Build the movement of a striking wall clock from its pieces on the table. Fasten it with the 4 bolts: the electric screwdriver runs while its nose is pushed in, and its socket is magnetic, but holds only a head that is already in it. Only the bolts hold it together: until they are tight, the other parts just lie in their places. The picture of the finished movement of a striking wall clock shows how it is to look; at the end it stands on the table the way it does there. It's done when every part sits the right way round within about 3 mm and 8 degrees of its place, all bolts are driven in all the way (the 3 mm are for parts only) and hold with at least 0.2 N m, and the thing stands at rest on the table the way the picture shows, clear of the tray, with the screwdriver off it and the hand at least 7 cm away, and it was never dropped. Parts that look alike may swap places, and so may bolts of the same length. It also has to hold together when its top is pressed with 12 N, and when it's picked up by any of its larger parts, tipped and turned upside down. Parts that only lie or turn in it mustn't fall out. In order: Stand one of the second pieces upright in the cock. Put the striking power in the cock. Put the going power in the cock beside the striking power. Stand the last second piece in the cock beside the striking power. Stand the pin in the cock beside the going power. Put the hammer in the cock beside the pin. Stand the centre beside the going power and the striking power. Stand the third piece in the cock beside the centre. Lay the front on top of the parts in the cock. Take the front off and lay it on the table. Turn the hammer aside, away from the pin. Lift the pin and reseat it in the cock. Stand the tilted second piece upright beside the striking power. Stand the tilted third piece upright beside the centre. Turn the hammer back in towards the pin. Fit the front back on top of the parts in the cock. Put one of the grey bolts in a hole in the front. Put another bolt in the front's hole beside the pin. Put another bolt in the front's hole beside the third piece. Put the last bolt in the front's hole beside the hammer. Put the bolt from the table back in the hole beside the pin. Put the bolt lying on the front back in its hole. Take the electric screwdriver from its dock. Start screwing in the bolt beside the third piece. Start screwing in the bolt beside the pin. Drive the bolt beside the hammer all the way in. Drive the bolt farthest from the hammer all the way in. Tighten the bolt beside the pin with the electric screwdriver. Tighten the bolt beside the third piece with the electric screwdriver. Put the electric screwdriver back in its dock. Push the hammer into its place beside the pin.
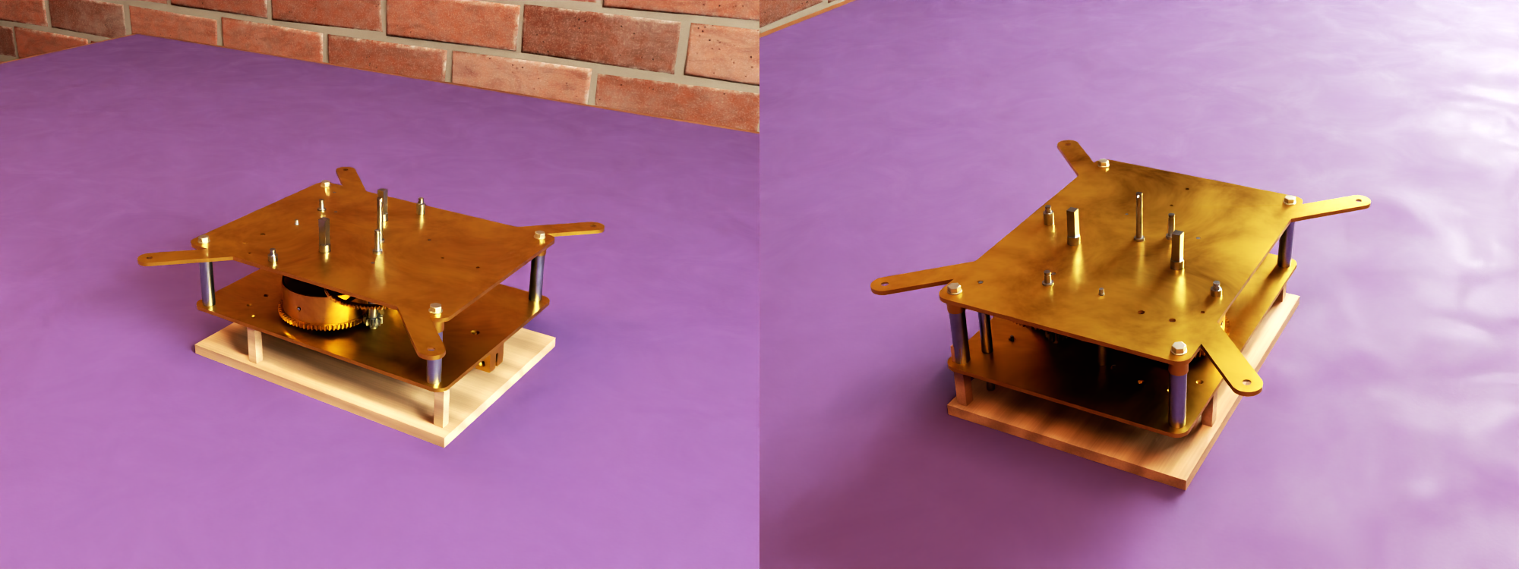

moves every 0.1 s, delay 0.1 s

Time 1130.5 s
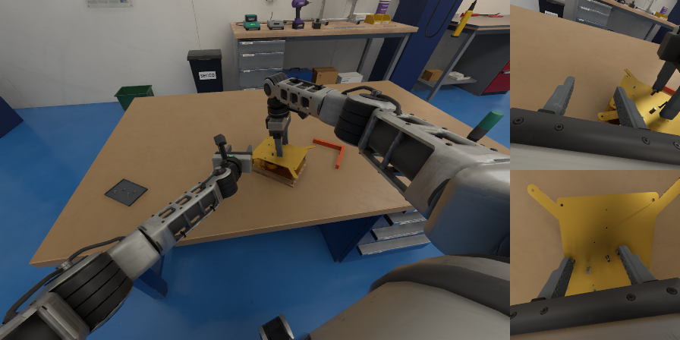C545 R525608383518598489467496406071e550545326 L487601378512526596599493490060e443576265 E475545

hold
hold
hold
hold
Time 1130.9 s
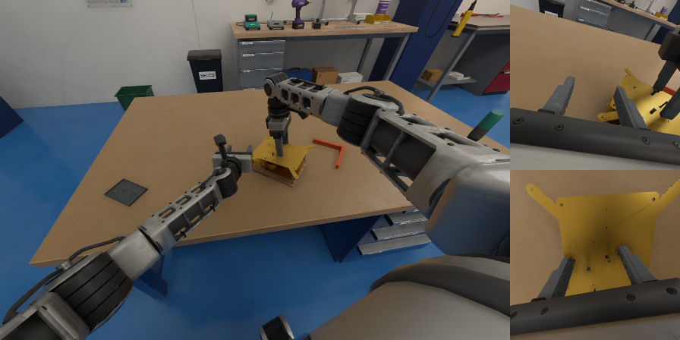C545 R526607383518598490467497406071e551545326 L487601378512526596599493490060e443576265 E475545

hold
R500499499499500500500
hold
hold
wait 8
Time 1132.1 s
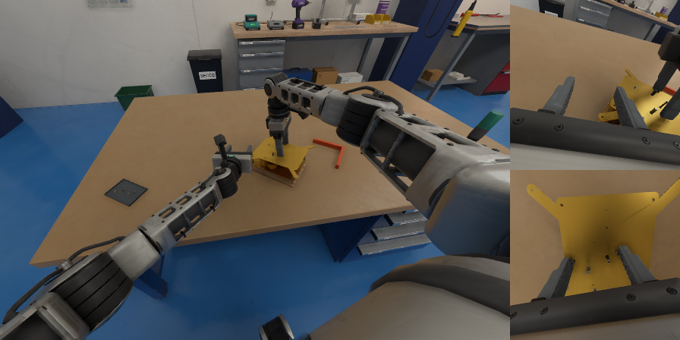C545 R526607383518598490466496406071e551545326 L487601378512526596599493490060e443576265 E475545

hold
R500499499501500501500
R500500499501500502500
hold
R500499500501500500500
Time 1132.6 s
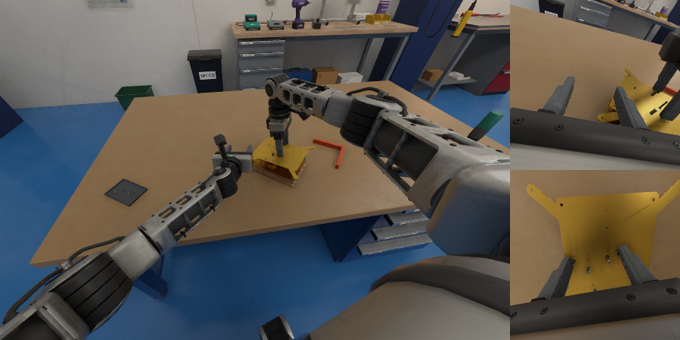C545 R526608383516598491466497406071e553545326 L487601378512526596599493490060e443576265 E475545

hold
R500499500
hold
R500499500500500500500
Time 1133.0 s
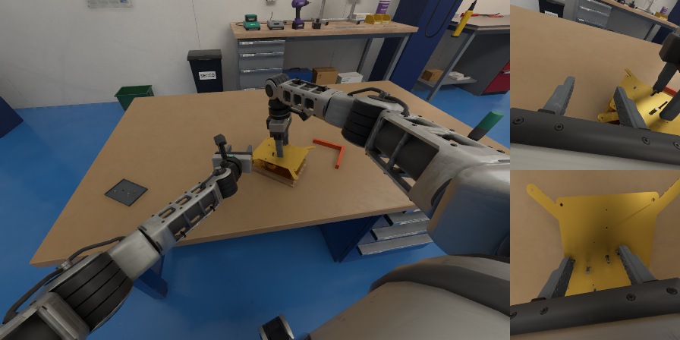C545 R526608383516598492466498406071e554545326 L487601378512526596599493490060e443576265 E475545

hold
hold
hold
hold
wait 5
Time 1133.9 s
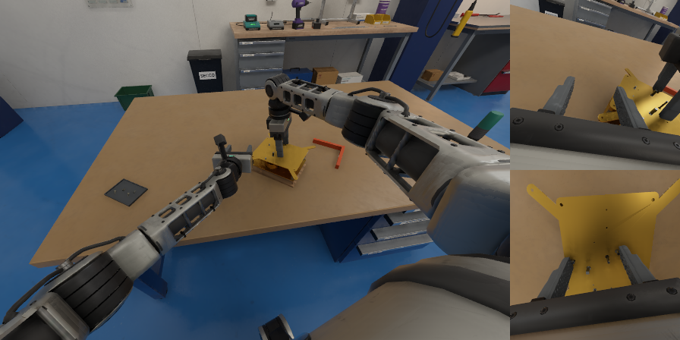C545 R526608383516598492466498406071e554546326 L487601378512526596599493490060e443576265 E475545

hold
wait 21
R500498500498500501500
R500497500
R500497500498500500500
